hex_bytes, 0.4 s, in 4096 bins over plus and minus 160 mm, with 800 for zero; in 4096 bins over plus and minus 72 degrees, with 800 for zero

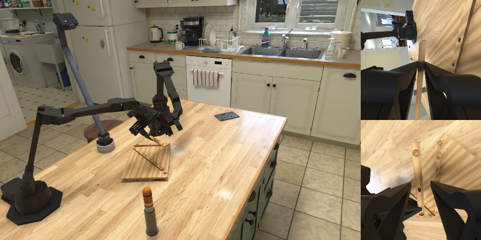R -156 599 1066, 33 93 19, -72 37 -59, 32. L -178 634 1138, -71 37 -60, 32 93 19, 9. Camera 784, -2 44 90, 100 5 0

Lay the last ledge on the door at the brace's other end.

8057D587A80F8087F7827800800800800800800ED3
